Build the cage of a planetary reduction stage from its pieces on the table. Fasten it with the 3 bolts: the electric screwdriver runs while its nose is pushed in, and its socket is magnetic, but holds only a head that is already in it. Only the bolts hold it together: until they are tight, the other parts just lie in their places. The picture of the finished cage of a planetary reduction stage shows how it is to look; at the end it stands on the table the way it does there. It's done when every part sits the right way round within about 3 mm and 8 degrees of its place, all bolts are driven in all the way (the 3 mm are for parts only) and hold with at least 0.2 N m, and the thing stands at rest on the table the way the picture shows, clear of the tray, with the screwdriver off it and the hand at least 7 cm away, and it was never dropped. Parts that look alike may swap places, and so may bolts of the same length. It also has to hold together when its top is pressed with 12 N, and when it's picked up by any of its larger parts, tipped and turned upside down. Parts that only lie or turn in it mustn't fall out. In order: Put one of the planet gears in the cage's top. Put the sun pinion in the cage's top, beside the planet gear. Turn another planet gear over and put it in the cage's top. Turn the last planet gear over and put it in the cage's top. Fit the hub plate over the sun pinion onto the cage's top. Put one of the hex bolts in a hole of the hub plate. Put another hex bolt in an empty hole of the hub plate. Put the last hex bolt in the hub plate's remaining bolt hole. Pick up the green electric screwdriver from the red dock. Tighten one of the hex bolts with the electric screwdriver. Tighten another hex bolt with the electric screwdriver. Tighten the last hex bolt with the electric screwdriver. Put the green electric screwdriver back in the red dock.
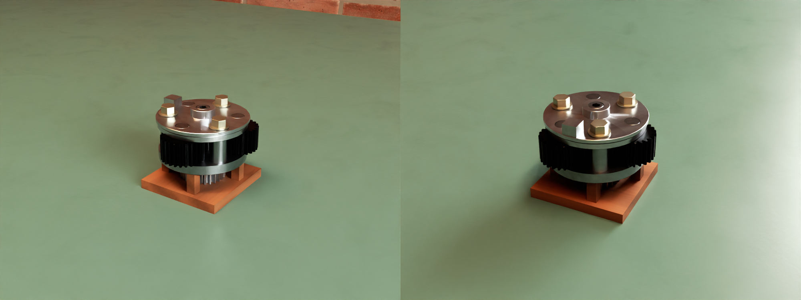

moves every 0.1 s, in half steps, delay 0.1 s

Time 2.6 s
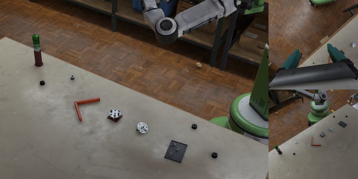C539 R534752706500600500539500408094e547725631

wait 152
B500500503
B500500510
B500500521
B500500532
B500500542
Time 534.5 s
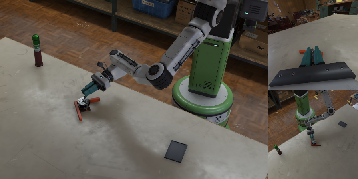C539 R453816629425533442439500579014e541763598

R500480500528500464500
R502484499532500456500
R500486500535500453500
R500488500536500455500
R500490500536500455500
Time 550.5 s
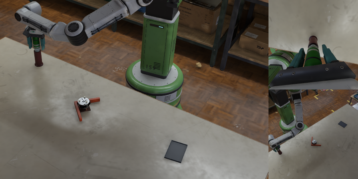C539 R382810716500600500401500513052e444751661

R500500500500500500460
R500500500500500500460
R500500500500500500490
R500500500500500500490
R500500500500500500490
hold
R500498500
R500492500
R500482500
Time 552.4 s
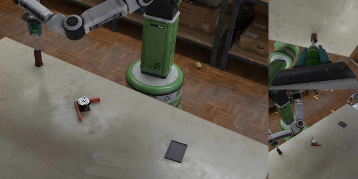C539 R385785713499600500400499509037e443740656

R551486448500482500500e536482436
R558492444499480498500e545480431
R559496441501478497500e550480432
R556494440502478499500
R558496437500478500500e558494439
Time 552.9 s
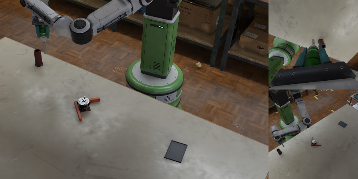C539 R399783698499600501400499490037e455736639

R558496437499478498500e560480439
R558498439499478498500
R559500441500478500500e566498450
R557502442500478500500
R555502441499478498500
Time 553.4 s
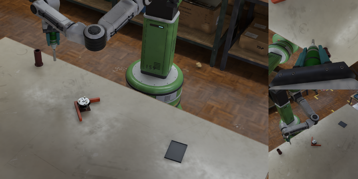C539 R414783682499600500404499471037e473735624

R555504443501478497500
R555506443500478500500e575506466
R557508442500478500500
R557508442500478500500
R556506440500478500500
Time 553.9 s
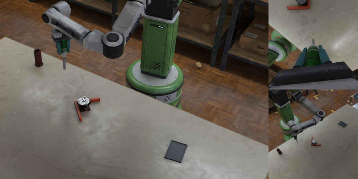C539 R429785667499600501412500452037e493738616

R555506441499478498500
R555506441499478498500
R557510442500478500500e587502489
R559514441500478500500
R559516441500480500500
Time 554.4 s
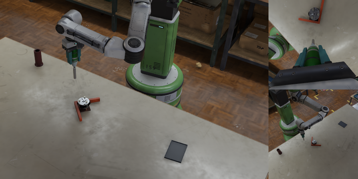C539 R445789650499600501425500434037e516740613

R557516442500480500500
R558514444500478500500
R553512449499480498500
R549510455499482498500
R535508466500488500500
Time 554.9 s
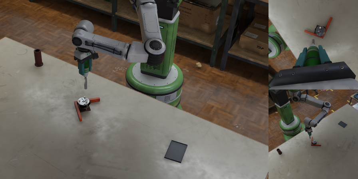C539 R458793638500600500436500423037e537743615

R524504478500492500500e533496506
R512502490
hold
hold
R500496500
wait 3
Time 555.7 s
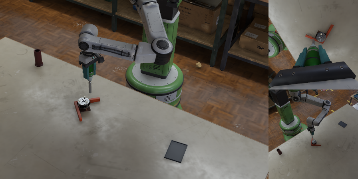C539 R461794635500600500439500421037e542742616

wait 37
R497498499
R490496495
R482496491
R475498487500498500500
R474502485
R477506488
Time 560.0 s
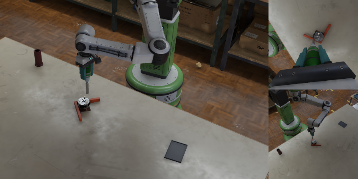C539 R456794632500600501440500420037e537742615

R485508492
R492506496
R499504498
hold
R500498500
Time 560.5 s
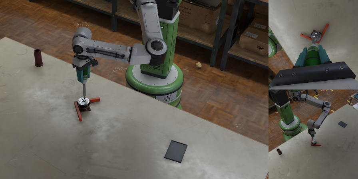C539 R454796631499600501440500420037e536743615

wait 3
R500498500
R500502500
R501504502
R501504502
R500502500
R500502500
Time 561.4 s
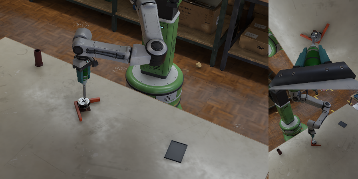C539 R454797631500600501440500420037e536744615

R500502500
R500498500
hold
hold
hold
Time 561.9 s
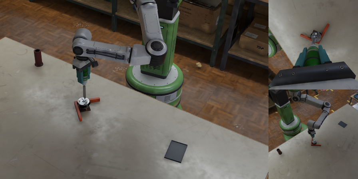C539 R454797630500600501440500420037e536744615

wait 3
R499500503
R501502502
R501506502500502500500
R500508500
R500508500
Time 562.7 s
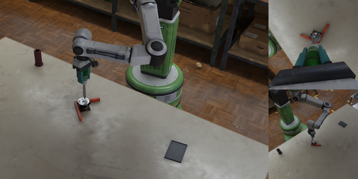C539 R454798631499600500439500421037e536744615

hold
hold
hold
R498506501
R499508503
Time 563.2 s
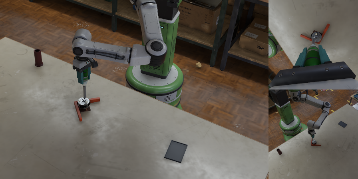C539 R455798630500600500439500420037e535744615

R501510502
R501508502
hold
R500508500502500499500
R500508500
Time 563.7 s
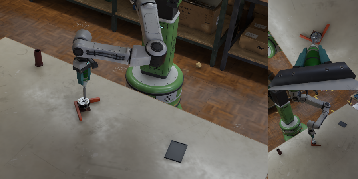C539 R454799630500600500439500421037e536745615

R501508502
hold
hold
hold
hold
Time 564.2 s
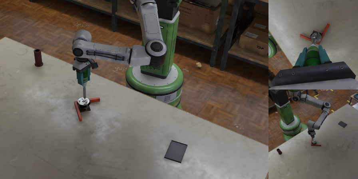C539 R454800630500600500439500420037e536745615

hold
hold
hold
hold
R501510502
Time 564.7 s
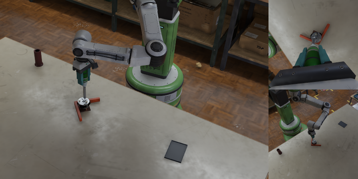C539 R454800630500600500439500420037e536745615

R501518502
R501520502
R501524502
R499528503
R497530503
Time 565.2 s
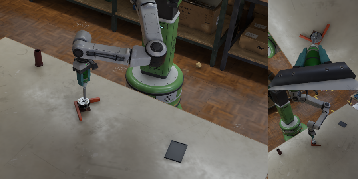C539 R454800630500600500439500420037e535745616

R497532503
R495532504
R495534504
R493534504
hold
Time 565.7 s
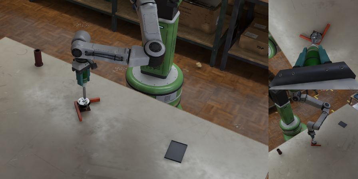C539 R454801631502600499440501420037e534745615

hold
hold
hold
hold
hold
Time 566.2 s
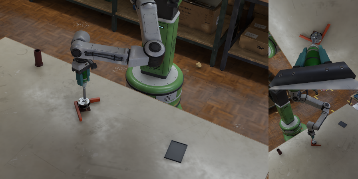C539 R454801631502600499440501420037e533745615

hold
hold
hold
hold
hold
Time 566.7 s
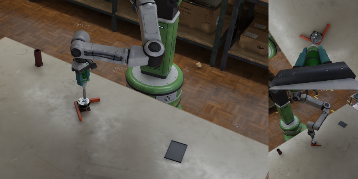C539 R454801631502600499439501420037e533745615

hold
hold
hold
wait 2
R499528503
R504518499
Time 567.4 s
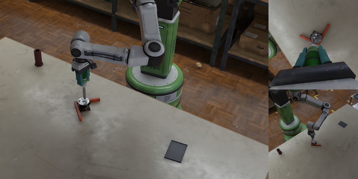C539 R454801631502600499439501420037e534745615

R504482501
R503438501
R501426502
R500448500
R500480500
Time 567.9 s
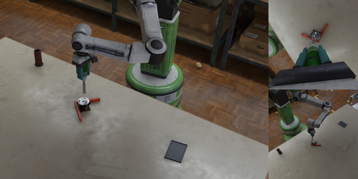C539 R454790631500600501439501421037e535741614

hold
hold
hold
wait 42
R503500495e506494498
R505504488
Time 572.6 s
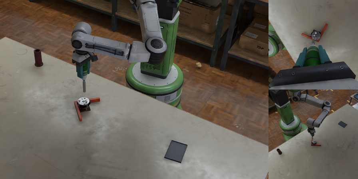C539 R454790630500600501439500421037e535740614

R509512476
R511518469
R511520469
R509520474
R505516484
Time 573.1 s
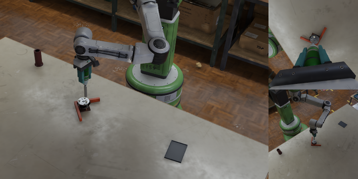C539 R457794624500600501439501421037e539742615

R502510493
R501504497
hold
hold
hold
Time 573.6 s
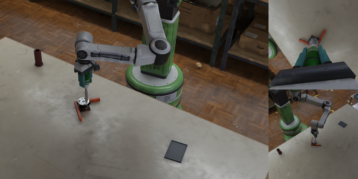C539 R457796622500600501439500421037e540743615

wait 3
R498500501
R498502501
R500504500
hold
R503502501
R501502502
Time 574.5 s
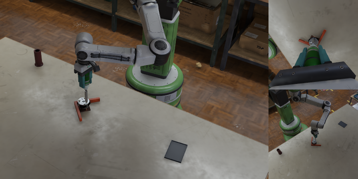C539 R457797622500600500439500421037e540743616

R501504502
R501502502
R501502502
R501504502
R500498500500500500500
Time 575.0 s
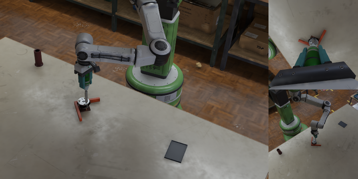C539 R457798622500600500439500421037e540744616

hold
hold
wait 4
R501498502
R501502502503500501500
R501506502
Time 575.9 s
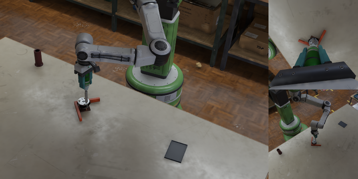C539 R457798622500600499439499421037e540744616

R501510502
R501512502
R500514500
R500516500
R501520502
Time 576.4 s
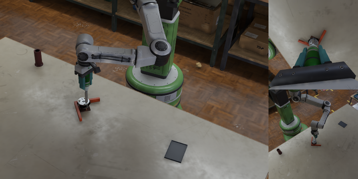C539 R457799622499600500439500421037e540744616

R501524502
R501530502
R499532503
R499536504
R497538505
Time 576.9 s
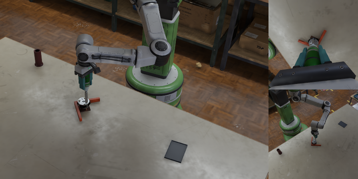C539 R457800622500600500439500420037e540745616

R496540508
R497540509
R497540509
R497540509505500503500
hold
